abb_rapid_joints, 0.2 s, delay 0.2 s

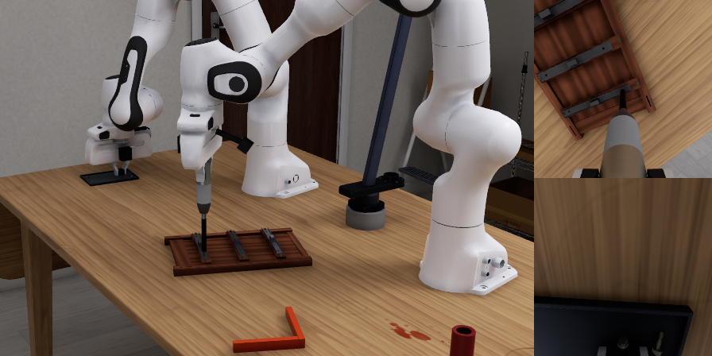R joints -39 25 -6 145 14 10 -148, 359 -689 15, 0 0 -100, -100 1 0, 2. L joints 2 10 38 126 -9 47 1, 481 12 220, -1 1 -100, 71 71 0, 32. Camera 1359 1529 774, -54 -78 -31, -83 56 2
T_ROB_R: MoveAbsJ [-38.8,25.2,-6.2,144.8,14.0,10.2,-147.9], vmax, fine, tool0;
T_ROB_R: g_MoveTo 1.8;
T_ROB_L: MoveAbsJ [1.9,10.4,38.3,125.7,-9.2,47.2,0.8], vmax, fine, tool0;
T_ROB_L: g_MoveTo 32.1;

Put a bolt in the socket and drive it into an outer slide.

T_ROB_R: g_MoveTo 0.0;
T_ROB_L: MoveAbsJ [1.9,10.4,38.3,125.8,-9.3,47.0,0.8], vmax, fine, tool0;
T_ROB_L: g_MoveTo 0.0;
